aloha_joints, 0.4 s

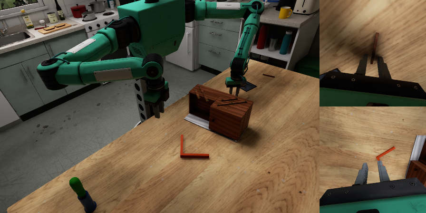R joints 86 71 -84 117 -90 92 -154, 493 -366 1021, 0 0 -100, -35 94 0, 26. L joints 86 46 -124 112 71 -57 27, 473 241 774, 0 0 -100, -70 -71 0, 26. Torso joints 664. Base. Camera 1002 -740 1544, -63 47 -61, 65 75 -10
[1.495, 0.809, -2.168, 1.949, 1.241, -0.993, 0.476, 0.24, 1.503, 1.236, -1.469, 2.049, -1.572, 1.611, -2.685, 0.24, 0.664, 0.000, 0.000, 0.000]

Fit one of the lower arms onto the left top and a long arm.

[1.494, 0.809, -2.168, 1.945, 1.243, -0.992, 0.473, 0.00, 1.502, 1.236, -1.469, 2.049, -1.572, 1.611, -2.685, 0.24, 0.664, 0.000, 0.000, 0.000]
